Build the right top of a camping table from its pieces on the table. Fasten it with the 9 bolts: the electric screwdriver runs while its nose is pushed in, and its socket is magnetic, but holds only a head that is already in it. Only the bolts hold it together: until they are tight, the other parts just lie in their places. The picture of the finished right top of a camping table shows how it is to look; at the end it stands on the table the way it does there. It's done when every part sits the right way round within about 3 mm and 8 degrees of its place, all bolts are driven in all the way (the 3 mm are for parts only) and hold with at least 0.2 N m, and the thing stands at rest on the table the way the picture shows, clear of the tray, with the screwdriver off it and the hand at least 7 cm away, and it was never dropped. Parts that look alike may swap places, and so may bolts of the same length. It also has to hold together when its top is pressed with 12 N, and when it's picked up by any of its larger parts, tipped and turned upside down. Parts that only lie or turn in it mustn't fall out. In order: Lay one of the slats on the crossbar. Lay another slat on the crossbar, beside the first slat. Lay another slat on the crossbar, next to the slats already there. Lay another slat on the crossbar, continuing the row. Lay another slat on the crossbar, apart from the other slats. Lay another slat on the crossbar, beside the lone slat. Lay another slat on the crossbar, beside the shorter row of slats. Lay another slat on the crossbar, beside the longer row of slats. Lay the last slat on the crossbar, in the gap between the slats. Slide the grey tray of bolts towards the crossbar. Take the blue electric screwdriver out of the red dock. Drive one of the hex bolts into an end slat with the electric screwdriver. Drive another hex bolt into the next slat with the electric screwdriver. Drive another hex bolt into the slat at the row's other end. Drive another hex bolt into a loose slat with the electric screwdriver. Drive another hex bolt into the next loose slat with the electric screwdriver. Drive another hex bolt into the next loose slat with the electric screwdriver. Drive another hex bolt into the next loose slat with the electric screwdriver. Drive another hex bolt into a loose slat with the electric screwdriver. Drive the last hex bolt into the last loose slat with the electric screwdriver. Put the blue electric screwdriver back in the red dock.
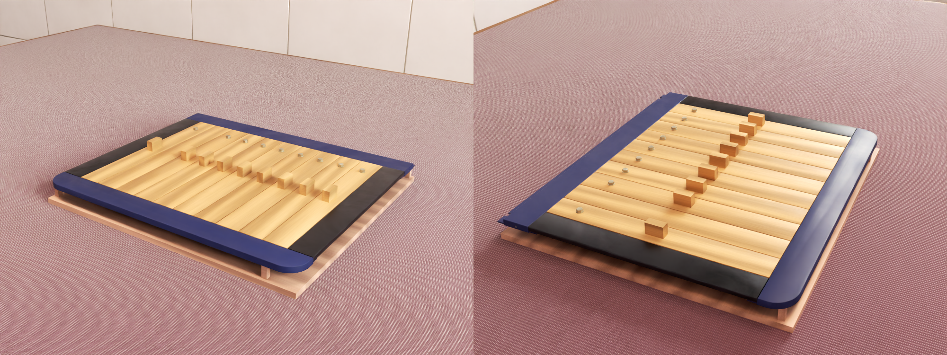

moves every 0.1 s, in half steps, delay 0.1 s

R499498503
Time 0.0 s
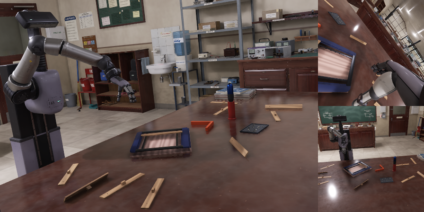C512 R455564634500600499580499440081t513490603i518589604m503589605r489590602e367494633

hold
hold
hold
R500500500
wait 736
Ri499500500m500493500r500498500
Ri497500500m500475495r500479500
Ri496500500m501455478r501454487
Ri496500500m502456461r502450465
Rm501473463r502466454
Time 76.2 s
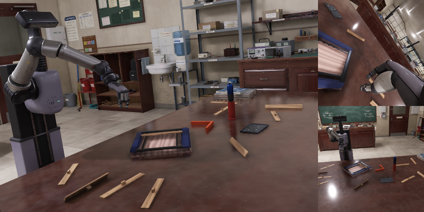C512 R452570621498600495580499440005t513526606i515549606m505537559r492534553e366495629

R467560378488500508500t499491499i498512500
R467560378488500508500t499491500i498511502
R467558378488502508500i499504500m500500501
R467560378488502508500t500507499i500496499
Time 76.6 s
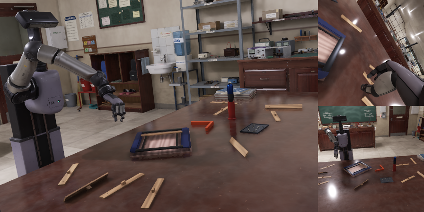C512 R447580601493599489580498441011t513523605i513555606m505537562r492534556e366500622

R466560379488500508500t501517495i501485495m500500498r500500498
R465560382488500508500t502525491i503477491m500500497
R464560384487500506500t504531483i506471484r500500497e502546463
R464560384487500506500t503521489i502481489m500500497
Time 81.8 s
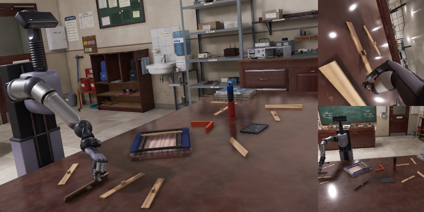C512 R430619543481593470580498440001t512530605i513549605m505537562r492534556e367537601

R481516511e508490507
R478504515
R478494515
R478492515500502500500
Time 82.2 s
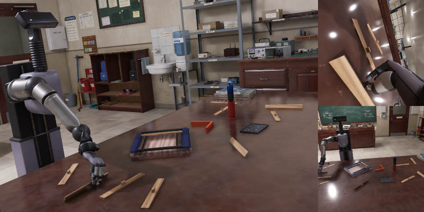C512 R427622544481593470580497441001t512530605i513549605m505537562r492534556e368536602

R478492515
R477494518
R474496519
R472494520
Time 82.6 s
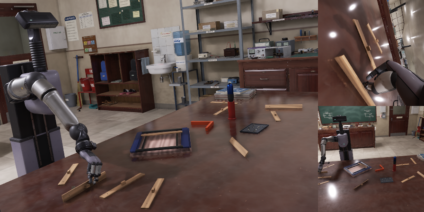C512 R424621546481594470580497440001t512530605i513549605m505537562r492534556e367532603

R474490519t500499500i500501500
R473482513t500498500i499502500
R470470503t500499500i500501500
R467466496t500496500i499504500
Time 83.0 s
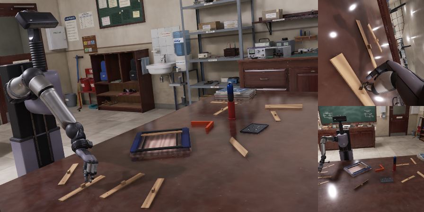C512 R419619548481593470580497440003t512528605i513550605m505537562r492534556e365526602

R464468491
R469476491
Ri500502500
R490492498
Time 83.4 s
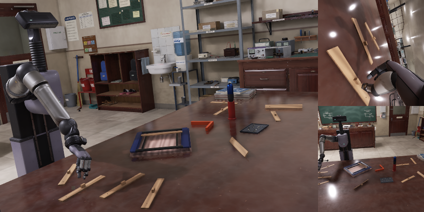C512 R414615547481594470580497440007t512525605i513553605m505537562r492534556e361522601

hold
hold
hold
hold
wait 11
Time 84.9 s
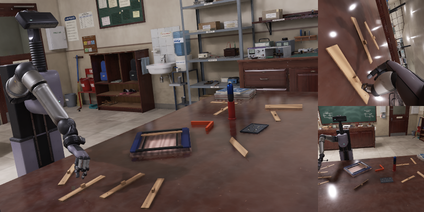C512 R413615547481593470580497440008t512525605i513554605m505537562r492534556e361521601

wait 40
R502508504
R502520504500498500500
R504530505
R504536503
R504536503
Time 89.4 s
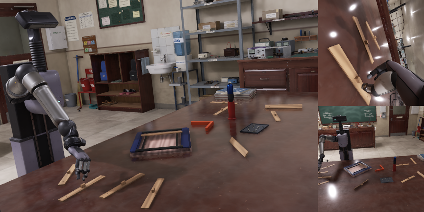C512 R414618547481594470580498440008t512525605i513554605m505537562r492534556e361523601

R501532502
R501522502
hold
hold
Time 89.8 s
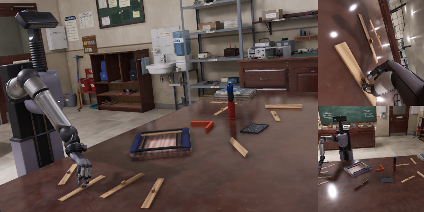C512 R414623547481594470580498441008t512525605i513554605m505537562r492534556e362528600

hold
hold
Rt500506500i500496500
hold
Ri500496500
